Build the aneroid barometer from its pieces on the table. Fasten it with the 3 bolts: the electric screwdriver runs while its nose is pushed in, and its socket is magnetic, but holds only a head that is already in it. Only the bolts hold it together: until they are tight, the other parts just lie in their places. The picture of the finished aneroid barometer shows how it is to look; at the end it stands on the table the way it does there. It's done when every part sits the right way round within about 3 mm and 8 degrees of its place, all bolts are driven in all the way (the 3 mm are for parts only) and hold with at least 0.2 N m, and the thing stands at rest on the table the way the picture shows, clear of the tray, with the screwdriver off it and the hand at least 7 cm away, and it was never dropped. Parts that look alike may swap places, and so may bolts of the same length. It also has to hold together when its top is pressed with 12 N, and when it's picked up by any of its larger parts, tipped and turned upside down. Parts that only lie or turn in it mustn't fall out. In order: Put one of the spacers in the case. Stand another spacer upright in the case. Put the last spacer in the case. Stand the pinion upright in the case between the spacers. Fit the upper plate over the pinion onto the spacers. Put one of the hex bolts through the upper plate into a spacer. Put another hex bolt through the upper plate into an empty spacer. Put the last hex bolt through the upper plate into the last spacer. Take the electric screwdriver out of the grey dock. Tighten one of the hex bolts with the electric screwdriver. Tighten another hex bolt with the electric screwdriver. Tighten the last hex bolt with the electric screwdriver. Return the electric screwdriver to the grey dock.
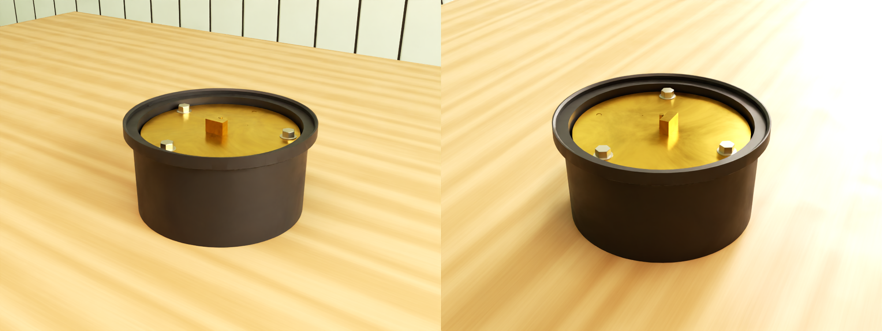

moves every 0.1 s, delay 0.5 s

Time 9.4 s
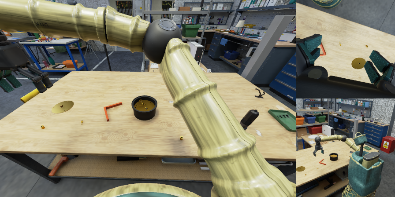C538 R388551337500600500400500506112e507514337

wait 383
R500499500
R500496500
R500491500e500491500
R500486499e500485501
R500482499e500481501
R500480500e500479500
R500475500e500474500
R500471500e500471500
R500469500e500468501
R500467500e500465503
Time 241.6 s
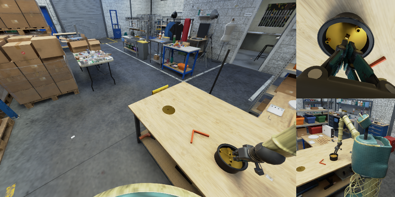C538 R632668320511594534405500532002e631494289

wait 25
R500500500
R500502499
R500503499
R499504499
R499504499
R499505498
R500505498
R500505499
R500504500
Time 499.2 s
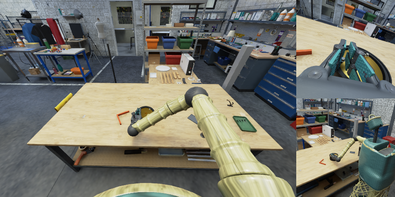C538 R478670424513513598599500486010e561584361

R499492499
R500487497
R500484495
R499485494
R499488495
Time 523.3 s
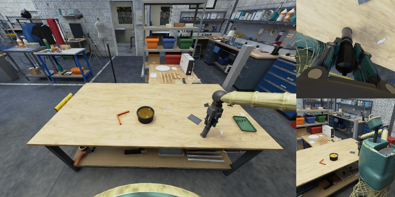C538 R614657375502599486599500510033e662547287

R496464500
R490467503
R478476506
R466485510
R458492513
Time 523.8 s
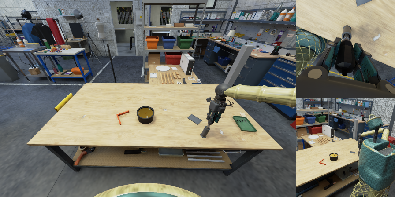C538 R614641375502599486599500510033e664542281

R453495515
R450497515e475491533
R450498515
R450499514
R451498515
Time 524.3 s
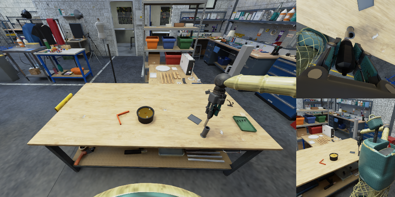C538 R604629379502599486599499510033e657534288

R451498515
R450498516
R449499515
R449498515
R450498515
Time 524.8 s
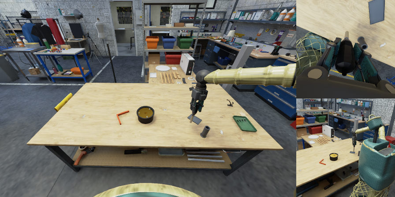C538 R578628387502599486599499510033e642528307

R452499515
R451500515
R450500515
R451500516
R452500515
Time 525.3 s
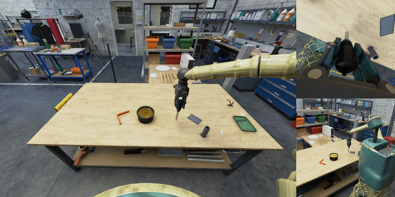C538 R551627397502599486599499510033e623525324

R452500515
R450501515
R450502515
R451502515
R454502514
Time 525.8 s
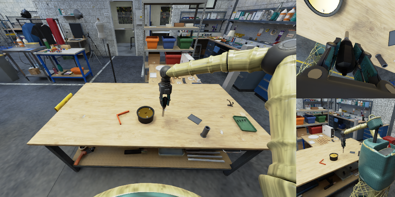C538 R525628406502599486599499510033e602526338

R458503512
R464504511
R470505510
R477506508
R484507506
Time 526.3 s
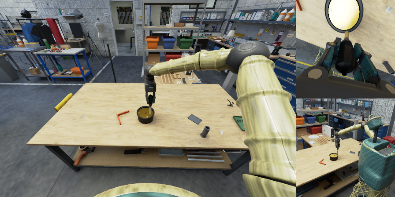C538 R498629415502599486599499510033e579530349

R490504504
R493502502
hold
hold
hold
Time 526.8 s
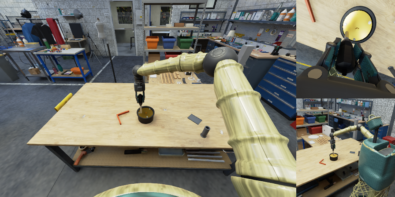C538 R482633421502599486599499510033e565536354

hold
R500499500
hold
hold
hold
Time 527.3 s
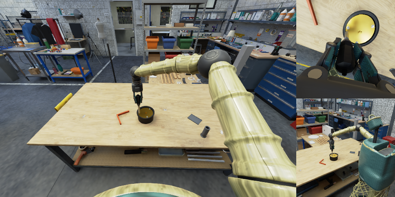C538 R479634422502599486599500510033e563537354

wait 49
R500499501
R499500503
R498502506
R498504510
R498504510
R499503505
R499501501
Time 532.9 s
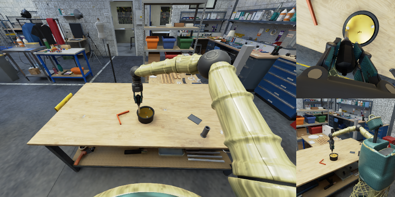C538 R479635422502599486599500510033e563538355

R500500500
hold
hold
hold
hold
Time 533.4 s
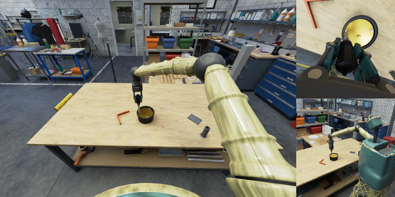C538 R478637426502599486599500510033e560541356

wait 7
R499499499
R499501499
R499502500
R500502500
R500502500
R500503500
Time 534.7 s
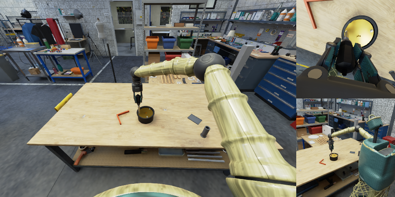C538 R479637426502599486599500510033e560541356

hold
hold
hold
hold
hold
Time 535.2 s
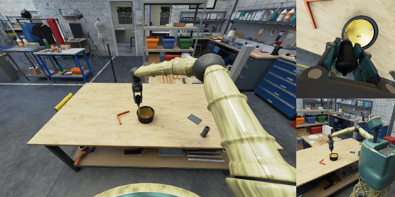C538 R478638426502599486599500510033e560541356

Re505506502
R500503499
R500505499
R500506500
R500506500
R500504500
R500504499
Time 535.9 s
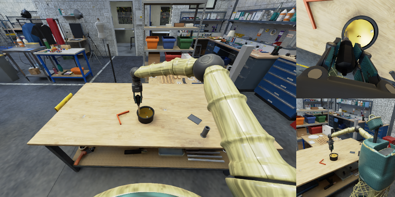C538 R478639426502599486599499510033e561543357

R500505499
R500506500
R499506500
R499506500
R500506499
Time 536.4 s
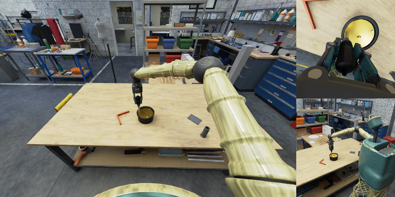C538 R478640426502599486599499510033e561544357

R500507499
R500507500
hold
R499507500
hold
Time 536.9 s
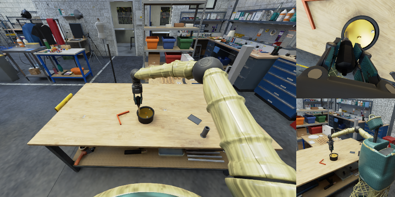C538 R478641426502599486599499510033e561545357

R500507499
R500508500
hold
hold
hold
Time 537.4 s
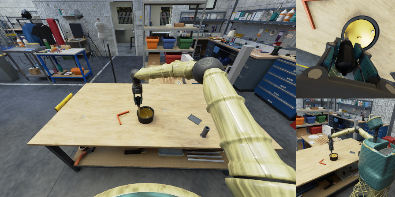C538 R478642426502599486599499510033e560545358

hold
R500507499
R500508500
hold
hold
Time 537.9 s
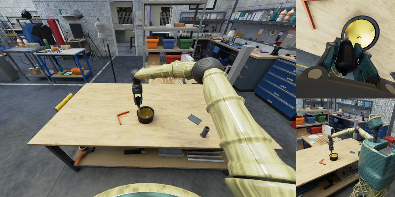C538 R478642427502599486599499510033e561545358

hold
hold
R500507500
R500508500
hold
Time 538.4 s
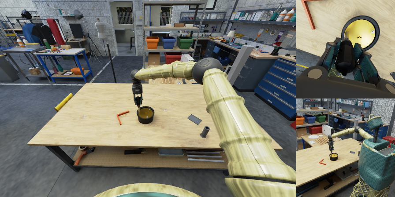C537 R478642427502599486599499510033e561546358

hold
hold
hold
hold
hold
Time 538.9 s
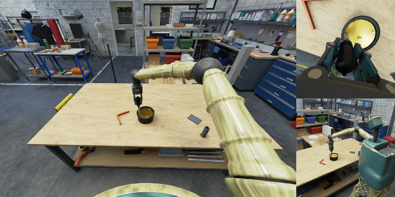C537 R478642427502599486599500510033e561546358

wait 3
Re510520503
R500507500
R501505500
R500502500
R500498500
R500494500
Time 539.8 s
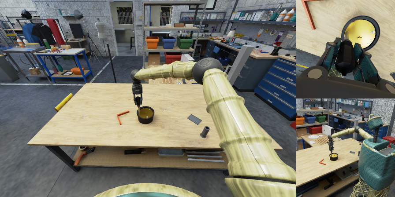C537 R478642427502599487599499510033e562548358

R500491500
R500488500
R499487499
R499492499
hold
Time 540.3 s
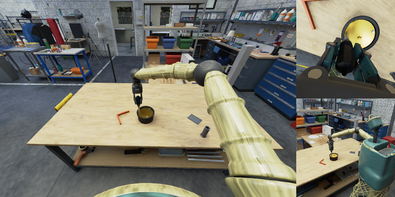C538 R478641426502599486599499510033e564548358

hold
hold
hold
hold
hold
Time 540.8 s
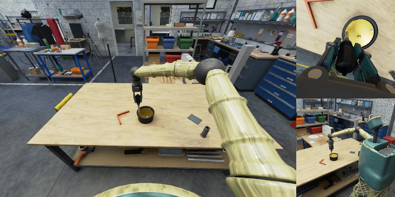C538 R478637426502599486599500510033e564546357

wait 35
R502497498
R505495495
R511493490
R519491484
R525492481
R526495480
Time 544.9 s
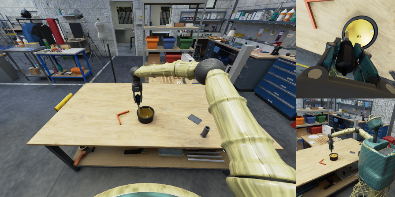C538 R478637426502599486599500510033e564546357

R523498481
R520500483
R517501486
R514502488
R510502491
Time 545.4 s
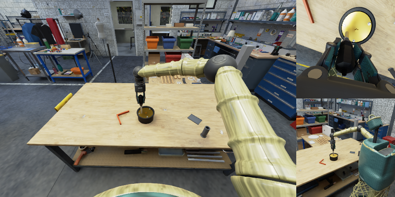C538 R486634420502599487599500510033e574541354

R506501495
R503500497
hold
hold
hold
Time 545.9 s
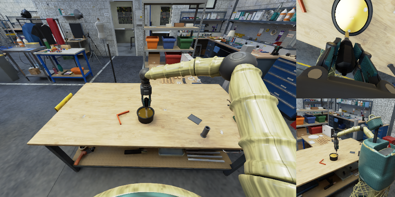C538 R496635410502599486599500510033e587538350

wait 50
R500499501
R499500503
R498501506
R497501509
R498502508
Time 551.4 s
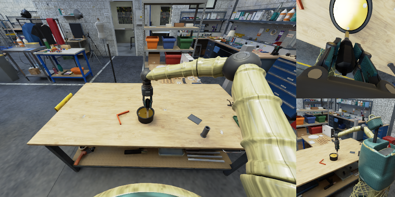C538 R498635409502599486599500510033e588538349

R499502505
R500501502
hold
hold
hold
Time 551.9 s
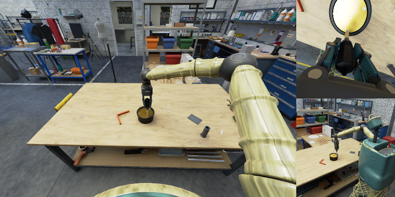C538 R497637413502599486599500510033e586540351

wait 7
R499500500
R499502500
R499502500
R500502499
hold
hold
R500502500
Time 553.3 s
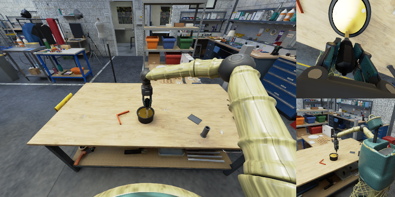C538 R497638413502599486599500510033e585541351

hold
hold
hold
hold
hold
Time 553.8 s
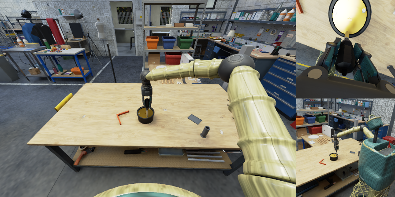C538 R497638413502599486599500510033e585541351

R500505500
R500506500
R500506500
R500506499
R500505499
R500504499
R500506499
R500506499
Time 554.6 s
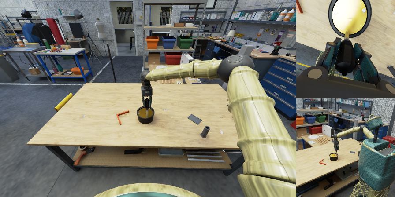C538 R497639414502599486599500510033e585541351

R500506500
R500506500
R499506499
R500507499
R500507499
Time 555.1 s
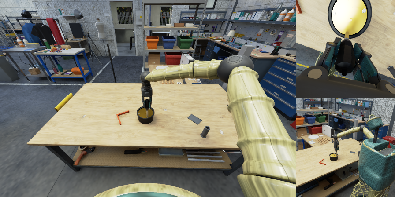C538 R497640414502599487599499510033e585542352

hold
R500507499
R500507499
R500508499
hold
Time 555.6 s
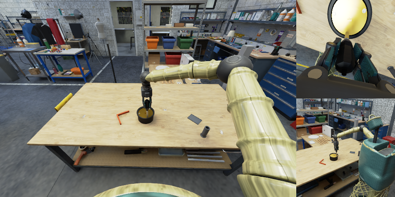C538 R497641414502599487599499510033e585542352

hold
hold
hold
R500507499
R500508499
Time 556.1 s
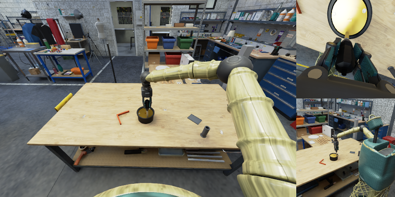C537 R497641414502599487599499510033e585542352

hold
hold
hold
hold
R499508499
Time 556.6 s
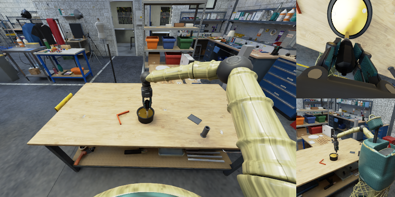C538 R497641414502599487599499510033e585542352

hold
hold
hold
hold
hold
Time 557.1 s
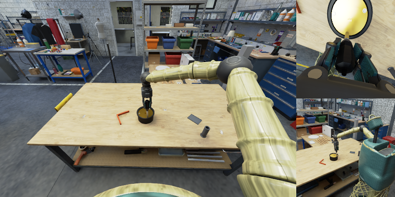C538 R497642414502599487599500511034e585543352

hold
hold
hold
hold
hold
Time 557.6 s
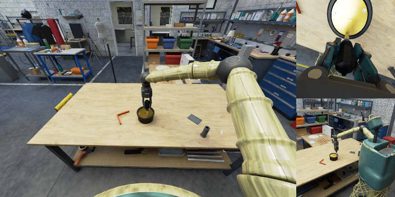C537 R497642414502599487599499510034e584543352

Re496497501
hold
R500506499
R500504499
R500500500
R500496499
R500492499
